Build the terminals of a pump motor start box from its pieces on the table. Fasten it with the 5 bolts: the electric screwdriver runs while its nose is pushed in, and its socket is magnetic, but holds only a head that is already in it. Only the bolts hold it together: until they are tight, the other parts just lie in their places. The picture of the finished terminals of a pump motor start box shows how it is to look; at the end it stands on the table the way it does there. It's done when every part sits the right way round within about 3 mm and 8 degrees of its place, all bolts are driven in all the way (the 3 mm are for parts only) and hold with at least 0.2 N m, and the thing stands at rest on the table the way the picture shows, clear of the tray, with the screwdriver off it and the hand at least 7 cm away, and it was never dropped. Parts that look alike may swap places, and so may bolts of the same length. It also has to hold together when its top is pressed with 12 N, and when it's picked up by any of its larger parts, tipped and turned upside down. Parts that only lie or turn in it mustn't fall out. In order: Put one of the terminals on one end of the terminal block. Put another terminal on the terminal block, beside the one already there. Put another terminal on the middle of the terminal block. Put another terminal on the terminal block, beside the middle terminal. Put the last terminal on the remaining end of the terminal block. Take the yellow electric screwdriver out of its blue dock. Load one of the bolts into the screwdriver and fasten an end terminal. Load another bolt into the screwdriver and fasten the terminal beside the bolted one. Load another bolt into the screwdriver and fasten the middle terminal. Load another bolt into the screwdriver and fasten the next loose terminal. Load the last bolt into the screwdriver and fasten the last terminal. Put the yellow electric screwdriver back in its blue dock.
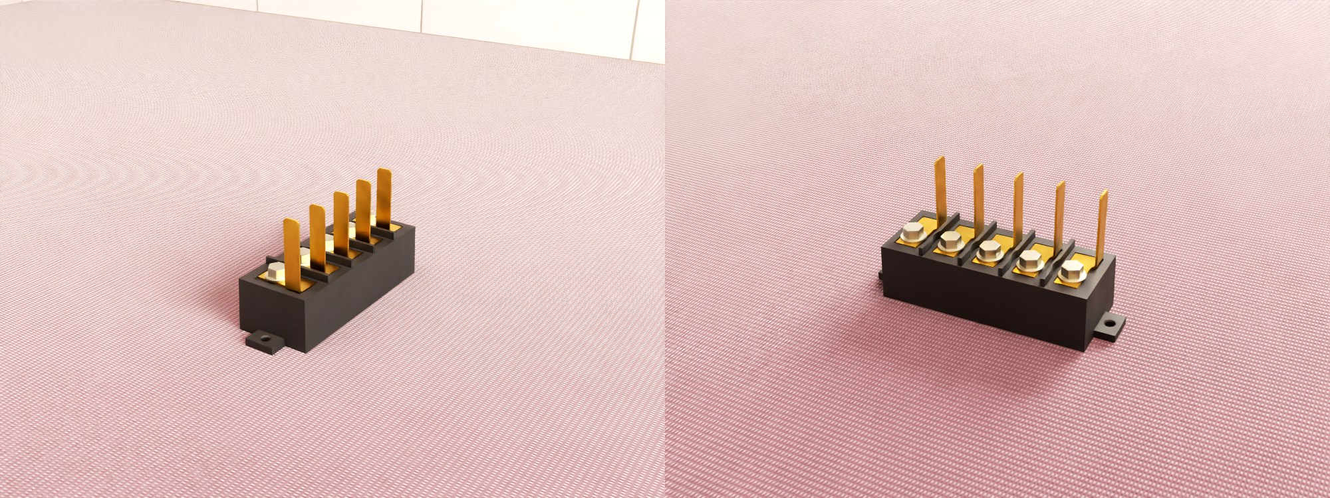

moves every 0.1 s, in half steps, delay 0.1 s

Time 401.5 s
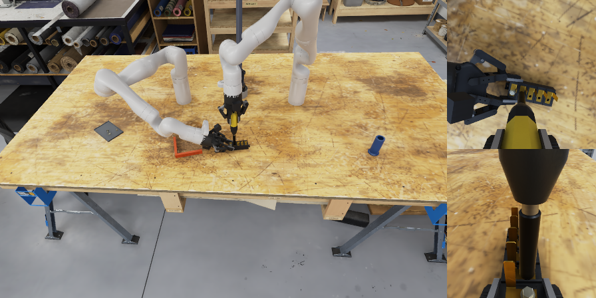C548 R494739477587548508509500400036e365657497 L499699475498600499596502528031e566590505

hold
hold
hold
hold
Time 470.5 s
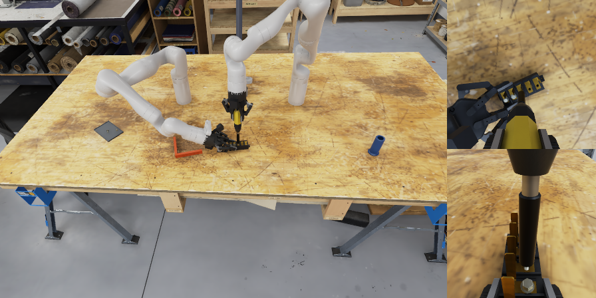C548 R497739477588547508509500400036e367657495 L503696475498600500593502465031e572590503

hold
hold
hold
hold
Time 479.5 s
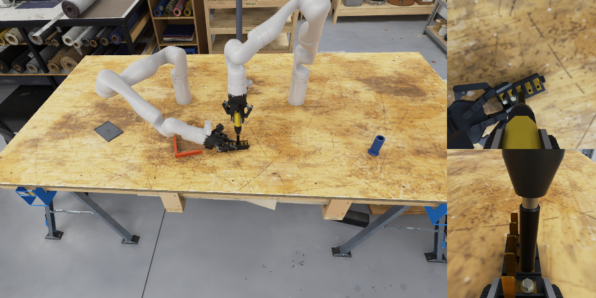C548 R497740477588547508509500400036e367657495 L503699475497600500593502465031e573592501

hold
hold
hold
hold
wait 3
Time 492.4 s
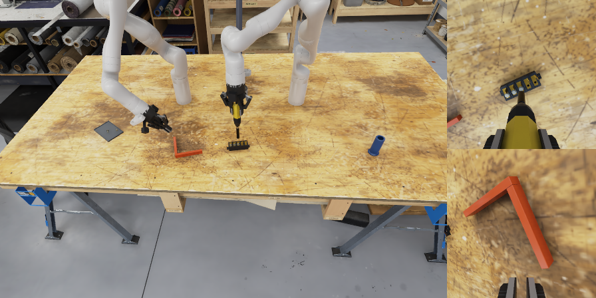C548 R413721493555583502424549543009e386590531 L502687475499600500593501465031e572589504

R423500518534554519500
R419502517532556519500
R419502519532558519500
R419504521530560520500
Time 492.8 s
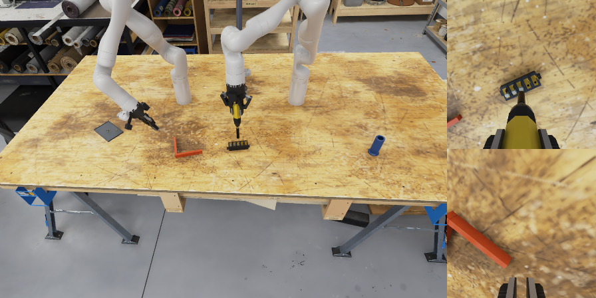C548 R396722497544590501446526580009e390587531 L502687475499600500593501465031e572589504

R420504523528560518500
R419504521528562518500
R417504519526562518500
R417504519524564518500
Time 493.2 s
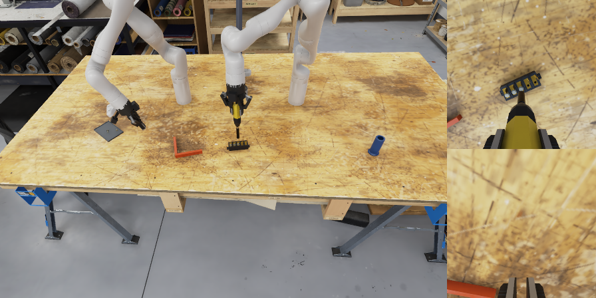C548 R379722501533594500485505599009e393587530 L502687475499600500593501465031e572589504

R415504521522566518500
R413504519520568520500
R413506517518568521500
R413508519516568519500
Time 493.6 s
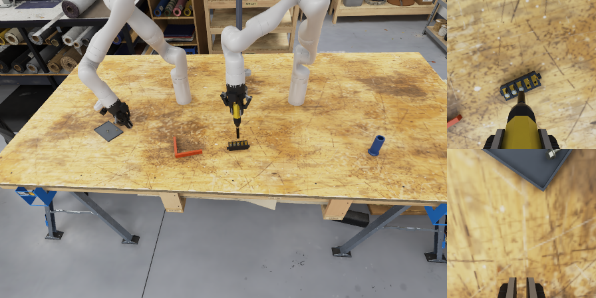C548 R361723505520598500535493593009e394589527 L502687475499600500593501465031e572589504

R412512523514570519500
R412516523510572519500
R413516521507572517500
R413514521505568518500
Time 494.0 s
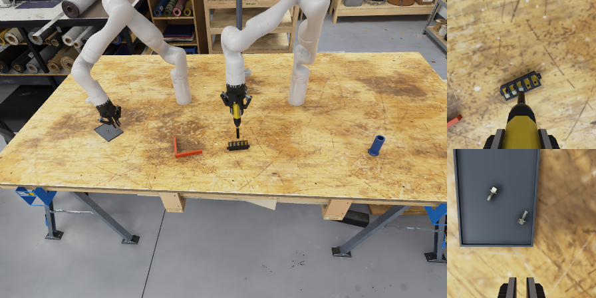C548 R344726510509600500573493568009e392593522 L502687475499600500593501465031e572589504

R419516521503564516500
R433514516503554514500
R455510514503538510500
R474504506500522506500
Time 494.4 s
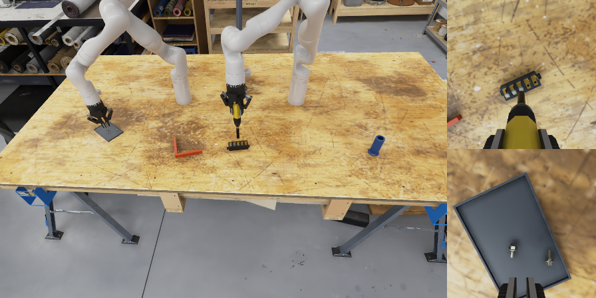C548 R331729513500600501594499534009e389598517 L502687475499600500593501465031e572589504

hold
R498500500500502502500
hold
hold
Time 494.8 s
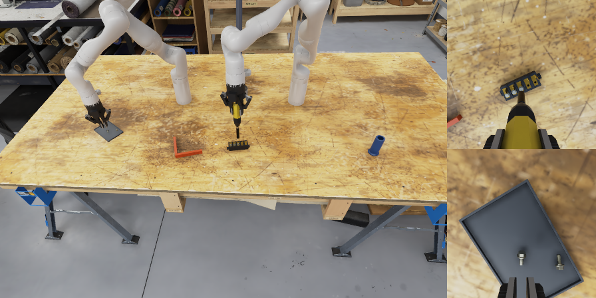C548 R329729514499600501595501530009e389598517 L502687475499600500593501465031e572589504

R500500500
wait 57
R500504500
R500514498500502500500
R502526498500504500500
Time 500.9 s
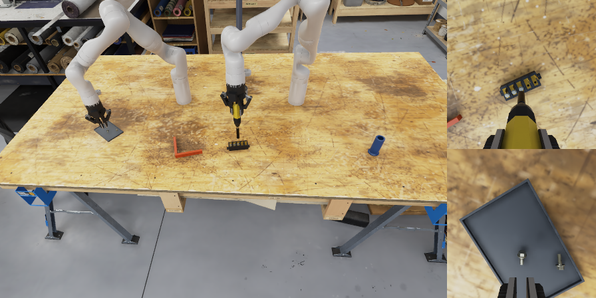C548 R329730513499600501595501530009e388599517 L502687475499600500593501465031e572589504

R502536498
R500536500
R500532502500502500500
R498522502
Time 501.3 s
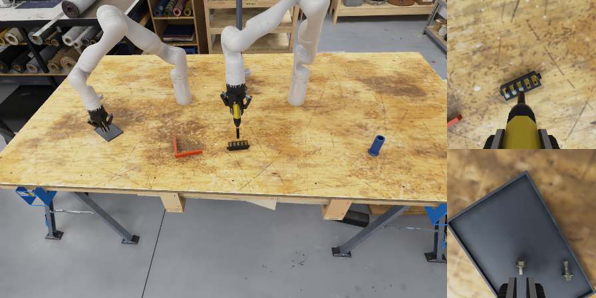C548 R329737513499600501596501528009e386602514 L502687475499600500593501465031e572589504

R498516502
R498512502
R500508502
R500504502498500500491
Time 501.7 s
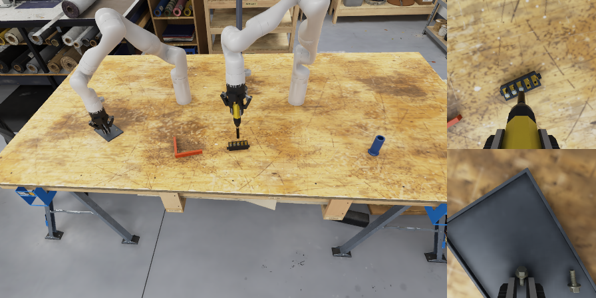C548 R329740514499600501596501528009e384604514 L502687475499600500593501465031e572589504

hold
hold
hold
hold
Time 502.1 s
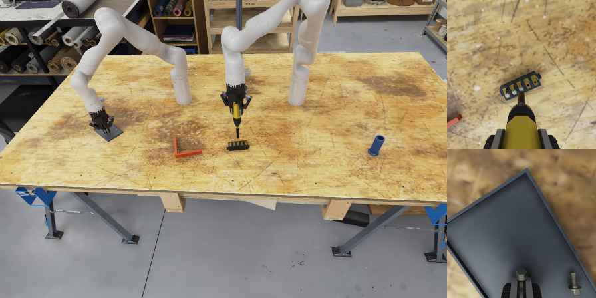C548 R329740514499600500596501528004e384604514 L502687475499600500593501465031e572589504

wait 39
R500498500 L500496500
R500490500 L498490500500498500500
R500478500500498500500 L490482501500490500500
R504466498500494498500 L476472502500480500500
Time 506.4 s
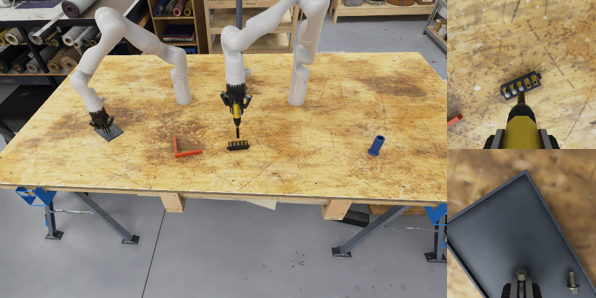C548 R329738514499600500596501528004e385602515 L502685475499600500594501467031e572589504

R512460495502482496500 L462468501500468500500
R521458492501464490500 L448464498500454500500
R531462487499450484500 L442468499498448502500
R537466487496438480500 L442474501498450502500
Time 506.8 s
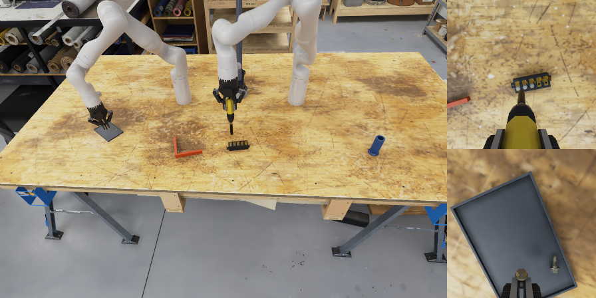C548 R333730512505600500587496550004e387598519 L492678475499600500600501497031e563591506

R543466482494432478500 L452484500498460502500
R545468482490430479500 L468492501500472500500
R547470482488430477500e475486538 L480494500500484500500
R551476484486430477500e466488545 L492496501
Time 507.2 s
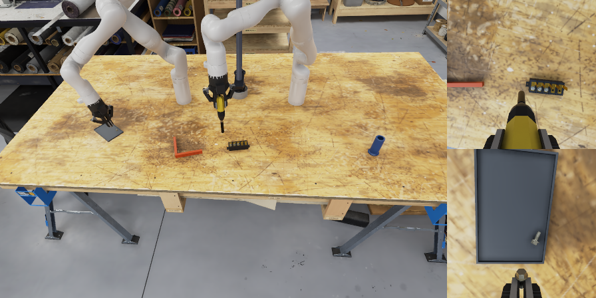C548 R343723509520598500550489586004e383594526 L485676475499600499598501519031e556593507

R557478481482432477500 L498498500500498502500
R562482479480434478500
R564486479478436478500
R565490481478438478500
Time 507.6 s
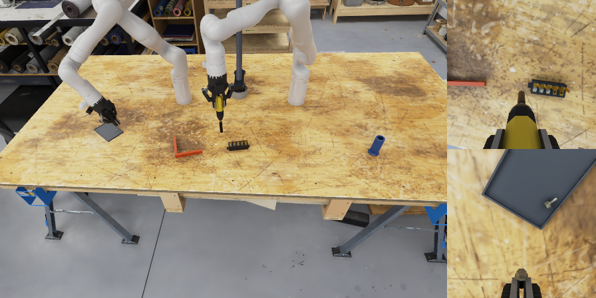C548 R355719504534594501502498600004e379593532 L485676475498600499598502520031e556593507

R565492483476440478500
R566490478472440476500
R566488478470442476500
R566490478468444477500
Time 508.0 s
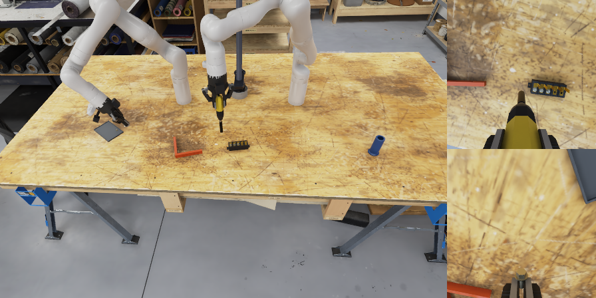C548 R371716500550587502457523587004e375594534 L485676475498600499598502520031e556592507

R567492480466444477500
R569492480464446477500
R569492480464448477500
R571494482462450477500
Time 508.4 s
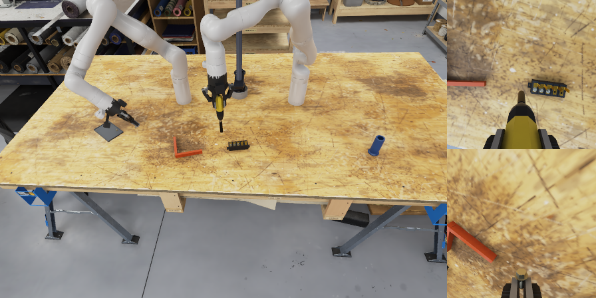C548 R385715495563578503434551555004e371596535 L485676475498600499598502520031e556592507

R577496482460450477500
R579500481458452477500
R581500481456454478500
R577500482454456478500
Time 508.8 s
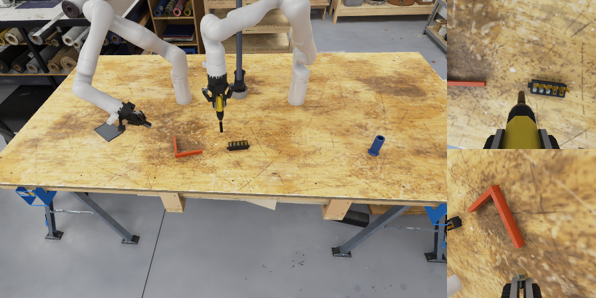C548 R399715492572569504431570518004e366600535 L485676475498600499598502520031e556592507

R581500479452456476500
R582500477450458476500
R582500477448460476500
R578500477448462476500
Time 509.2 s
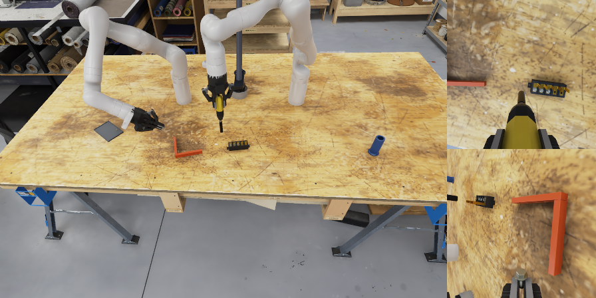C548 R417715488581558505446579470004e359607534 L485676475498600499598502520031e556592507

R581502479448464476500e444566499
R585504479446466476500
R591508478444470477500
R598512476442470475500
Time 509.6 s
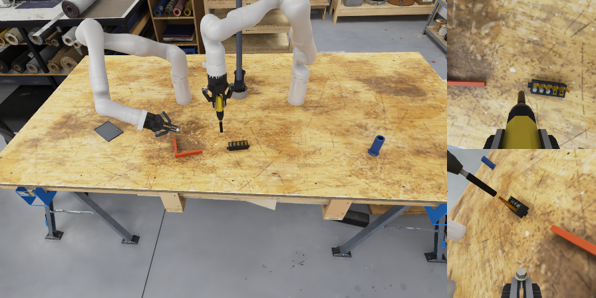C548 R434715483588546507471566430004e349622531 L485676475498600499598502520031e556592507

R602516475442472475500
R606520477442474477500
R606524477440478477500
R609526479440480477500
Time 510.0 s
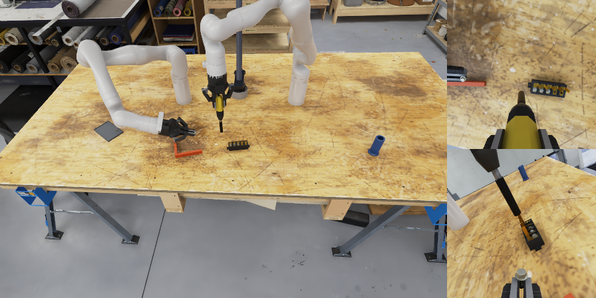C548 R456719478594533508497533405004e344644522 L485676475498600499598502520031e556592507

R599526482448484480500
R591522486461488485500
R574520492475494490500
R562518499488498495500
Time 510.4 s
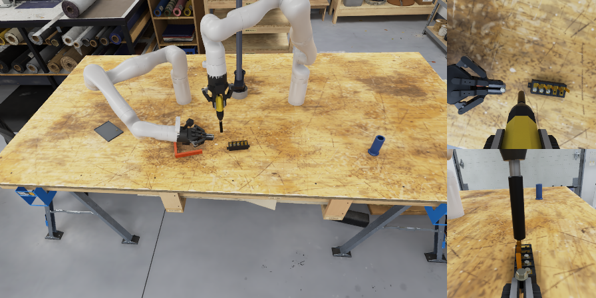C548 R476724476597524509509502400004e346664513 L485676475498600499598502520031e556592507

R542512503
R526508504
R510506501
hold
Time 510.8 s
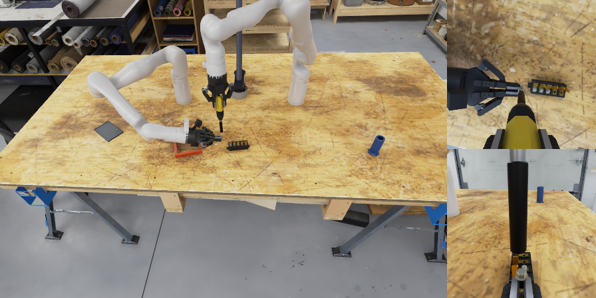C548 R481726476597524508508501400004e349668510 L485676475498600499598502520031e556593507

R500502500
hold
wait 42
L500502498
L500508498
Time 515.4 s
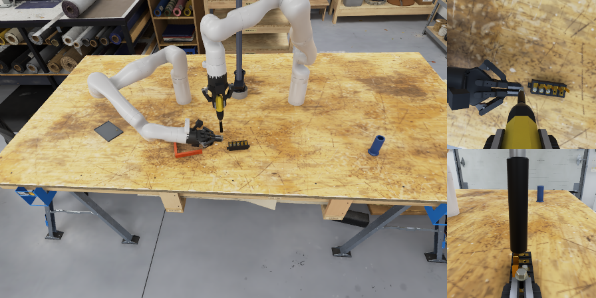C548 R481726476597524508508501400004e349668510 L485676475498600499598502520031e556593507

L502516498500498498500
L502520498
L500520498500498500500
L500516500
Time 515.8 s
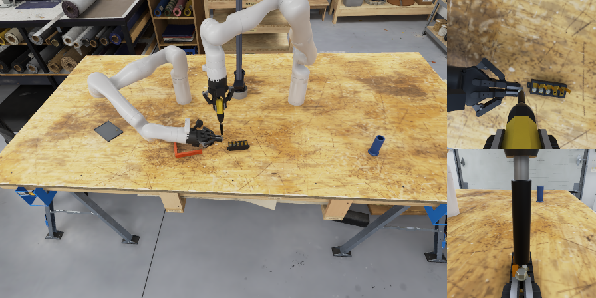C548 R481726476597524508508501400004e349668510 L485680475499600499598502521031e556593506

R500498500 L502508500
L500504500
L500502500500498500500
L500504500500494500500
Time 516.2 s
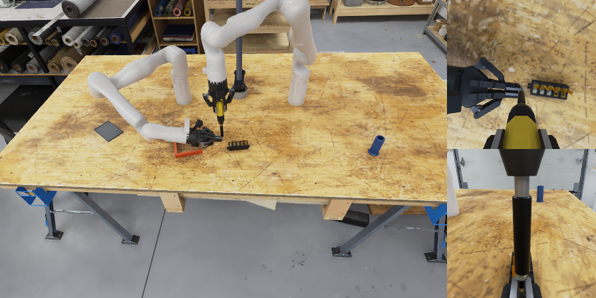C548 R481726476597524508508501400004e349667510 L485682475498600499598502522031e556594505

L500504500500492500500
L500504500500494500500
L500502500500502500500
L500502500500516500500
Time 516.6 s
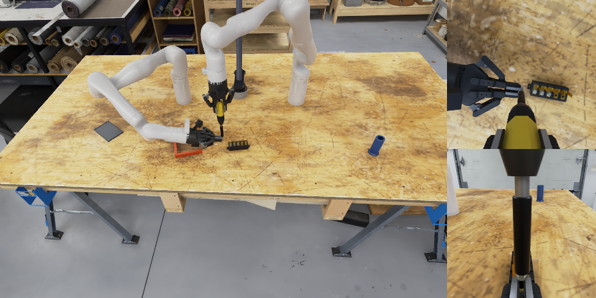C548 R481726476597524508508501400004e349667510 L485682475499600499597502525031e556594505

L500504500500524500500
L500504500500520500500
L500504500500512500500
hold
